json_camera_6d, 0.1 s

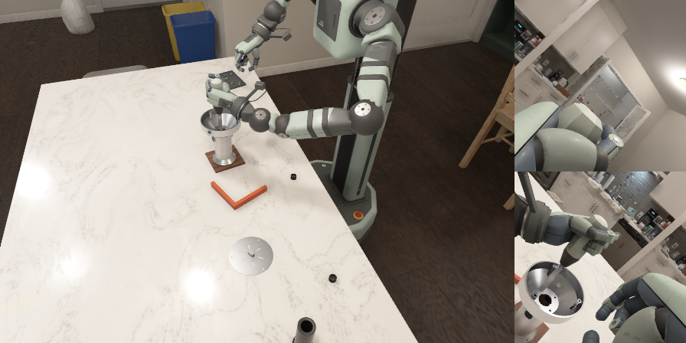R -36 -321 1141, -8 85 52, -86 21 -47, 6, tips 15 26 90, 15 53 92, 5 37 62, -8 34 56. L -136 -280 1058, -34 -79 50, 91 -15 38, 0, tips 31 -50 88, 17 -30 66, 5 -27 62, -8 -24 58. Base. Camera 1613, -1 -71 -70
{"right": {"position": [-0.036, -0.321, 1.141], "rotation": [0.505, 0.488, -0.712, -0.859, 0.207, -0.468], "gripper": 0.006, "thumb": [0.015, 0.026, 0.090], "index": [0.015, 0.053, 0.092], "middle": [0.005, 0.037, 0.062], "ring": [-0.008, 0.034, 0.056]}, "left": {"position": [-0.136, -0.280, 1.058], "rotation": [0.228, -0.591, -0.774, 0.912, -0.149, 0.382], "gripper": 0.000, "thumb": [0.031, -0.050, 0.088], "index": [0.017, -0.030, 0.066], "middle": [0.005, -0.027, 0.062], "ring": [-0.008, -0.024, 0.058]}, "base": [0.000, 0.000, 0.000]}

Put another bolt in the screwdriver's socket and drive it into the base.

{"right": {"position": [-0.036, -0.321, 1.141], "rotation": [0.505, 0.488, -0.712, -0.859, 0.206, -0.468], "gripper": 0.006, "thumb": [0.015, 0.026, 0.090], "index": [0.015, 0.053, 0.092], "middle": [0.005, 0.037, 0.061], "ring": [-0.008, 0.034, 0.056]}, "left": {"position": [-0.136, -0.285, 1.052], "rotation": [0.233, -0.589, -0.774, 0.912, -0.144, 0.385], "gripper": 0.000, "thumb": [0.028, -0.061, 0.082], "index": [0.016, -0.036, 0.043], "middle": [0.005, -0.036, 0.043], "ring": [-0.008, -0.034, 0.039]}, "base": [0.000, 0.000, 0.000]}
